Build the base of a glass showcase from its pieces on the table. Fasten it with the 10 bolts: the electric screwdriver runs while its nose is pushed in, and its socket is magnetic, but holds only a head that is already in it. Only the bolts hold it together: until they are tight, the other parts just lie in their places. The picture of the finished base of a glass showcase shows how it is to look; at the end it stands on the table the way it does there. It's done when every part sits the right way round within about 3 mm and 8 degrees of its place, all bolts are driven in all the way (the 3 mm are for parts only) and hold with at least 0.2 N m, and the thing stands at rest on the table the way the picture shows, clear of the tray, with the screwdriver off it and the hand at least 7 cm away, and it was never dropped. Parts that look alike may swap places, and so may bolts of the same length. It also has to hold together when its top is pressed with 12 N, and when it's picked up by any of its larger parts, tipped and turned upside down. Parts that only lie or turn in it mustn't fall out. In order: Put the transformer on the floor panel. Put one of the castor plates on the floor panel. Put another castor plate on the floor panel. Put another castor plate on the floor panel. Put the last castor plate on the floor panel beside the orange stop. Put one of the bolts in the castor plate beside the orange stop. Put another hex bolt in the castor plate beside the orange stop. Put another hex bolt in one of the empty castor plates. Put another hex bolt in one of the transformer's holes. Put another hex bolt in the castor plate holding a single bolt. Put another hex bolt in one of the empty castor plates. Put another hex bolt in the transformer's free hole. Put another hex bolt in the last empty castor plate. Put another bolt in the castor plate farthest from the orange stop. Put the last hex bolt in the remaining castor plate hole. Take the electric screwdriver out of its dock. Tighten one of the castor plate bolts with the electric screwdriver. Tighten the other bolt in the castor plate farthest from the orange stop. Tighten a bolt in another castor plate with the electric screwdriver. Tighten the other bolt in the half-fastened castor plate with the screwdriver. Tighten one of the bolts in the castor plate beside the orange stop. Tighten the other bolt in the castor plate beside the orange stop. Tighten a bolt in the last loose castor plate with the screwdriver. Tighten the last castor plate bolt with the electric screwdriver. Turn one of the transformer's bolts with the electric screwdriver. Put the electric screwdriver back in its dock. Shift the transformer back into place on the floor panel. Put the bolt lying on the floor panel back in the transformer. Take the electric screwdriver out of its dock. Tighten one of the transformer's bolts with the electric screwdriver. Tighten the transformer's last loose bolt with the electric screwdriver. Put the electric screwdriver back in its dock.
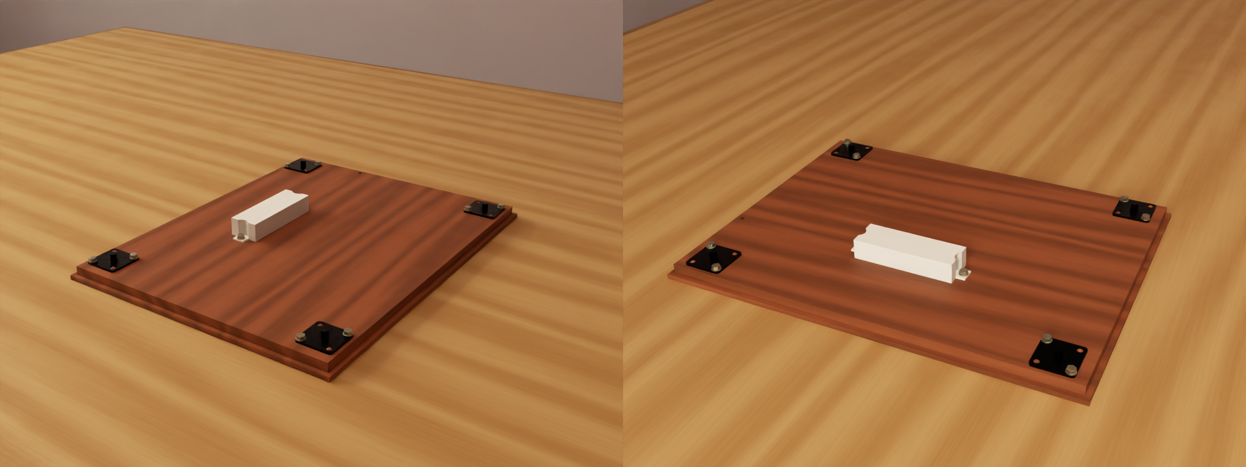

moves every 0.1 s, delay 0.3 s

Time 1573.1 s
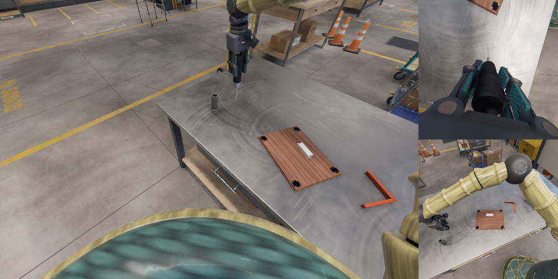C550 R530592428508599506414510450034e590501328

R471504529497477503500
R477503523498481502500
R484501515499487502500
R492499508499493501500
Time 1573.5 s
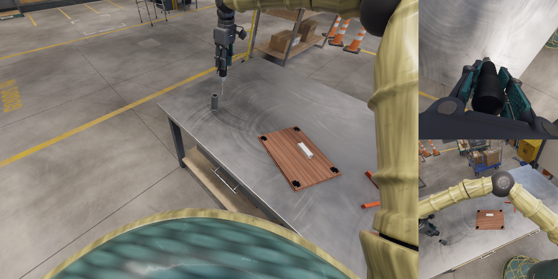C550 R516593442500600502442501419034e582516339

R497498503500497500500
R499498501
hold
hold
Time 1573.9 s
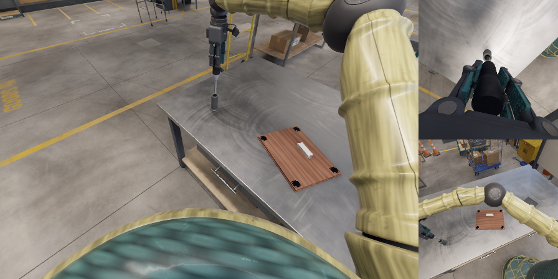C550 R510594448498600499456498410034e572526345

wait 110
R499499500
R498501499501500500500
R498506499
R499513499
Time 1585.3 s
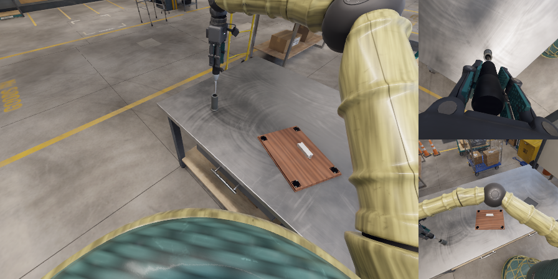C550 R510594448498600500457499410034e572526345

R500520500e500506502
R501525500
R501527500
R501527499
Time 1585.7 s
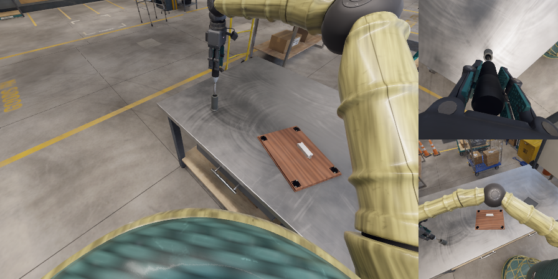C550 R509599448498600500457500410034e572527346

R500525500
R500523499
R500519499
R500513499
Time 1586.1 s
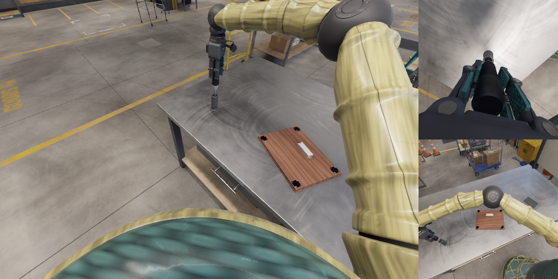C550 R509611448498600500457499410034e573531347

R500509499
R500506499
R500504499
R500502499
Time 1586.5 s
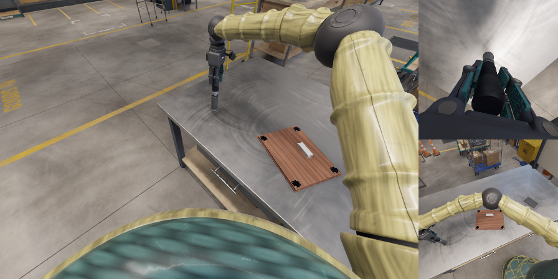C550 R509619448498600500456500410034e573535348

R500501499
hold
hold
hold
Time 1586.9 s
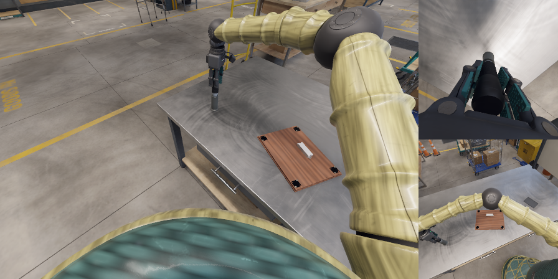C550 R509621448498600501457500410034e574536349

hold
hold
R500501499499500499536
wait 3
R500500500500500500500
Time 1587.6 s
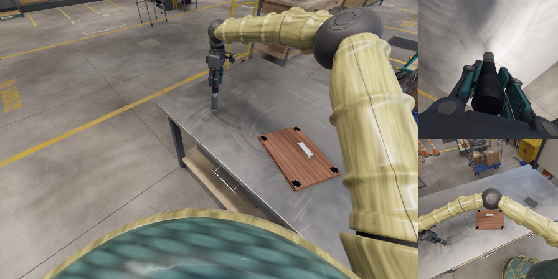C550 R509621448498600501457500410035e574536349

hold
R500499500
R499497500
R499492500
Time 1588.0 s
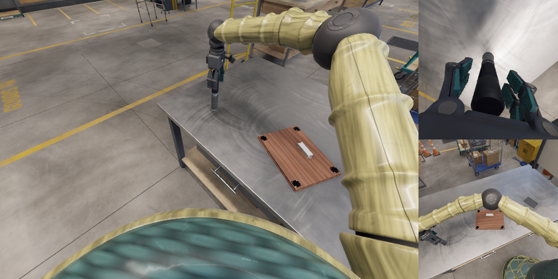C550 R509622448498600501456500410070e573537349

R499485500
R500477499
R501471499e498484495
R501467499
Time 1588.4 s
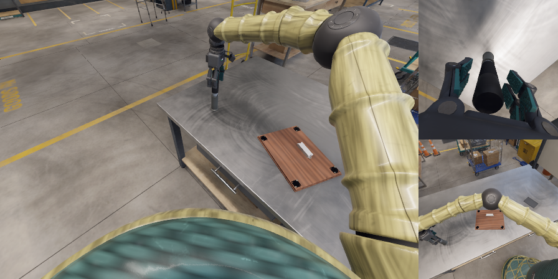C550 R509619448498600501457500410070e573536349

R500464500
R499467500
R499472501
R499480500
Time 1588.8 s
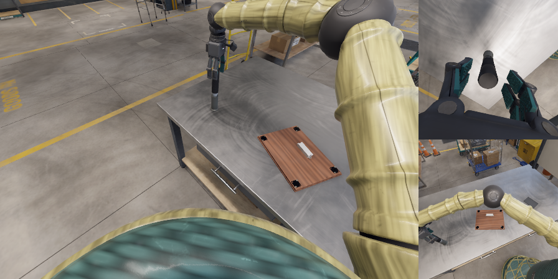C550 R509606448498600501457500410070e573530347

R500489500
R500495500
hold
hold
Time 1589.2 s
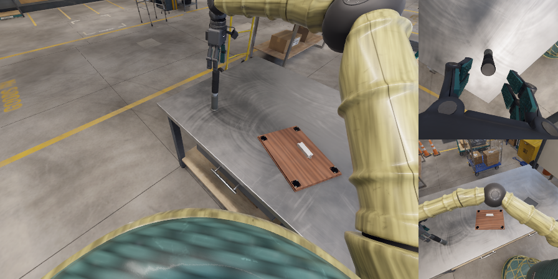C550 R509596448498600501457500410070e572526345

hold
hold
hold
hold
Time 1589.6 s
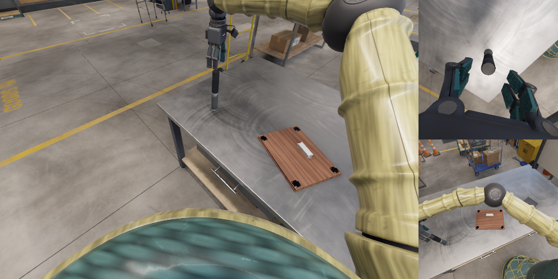C550 R509595448498600501457500410070e572525345

hold
hold
hold
hold
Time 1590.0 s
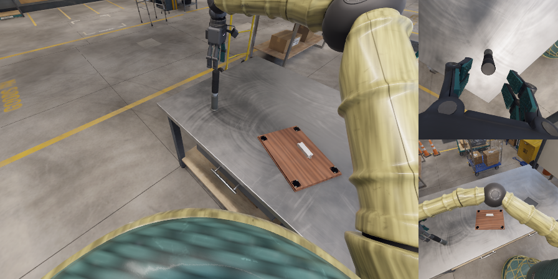C550 R509595448498600501457500410070e572525345

done
